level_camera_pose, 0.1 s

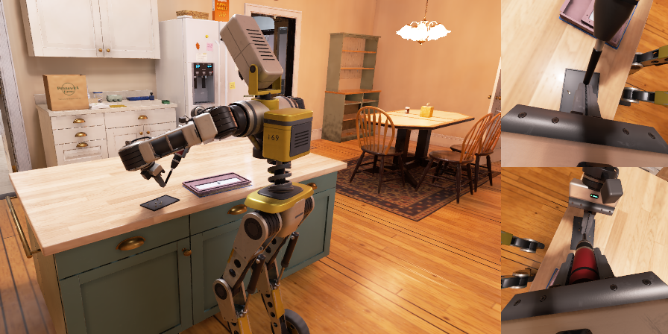R -314 413 1507, -37 82 -44, -92 -25 31, 35. L -380 533 1430, 34 85 41, 77 0 -64, 1. Base. Camera 620, 1 30 95, 100 -2 0
R421603627463582456408475531035 L405633607534585541577500436001 B500500500

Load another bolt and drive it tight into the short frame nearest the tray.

R421603627463582456417493555000 L405633608534584542577501436000
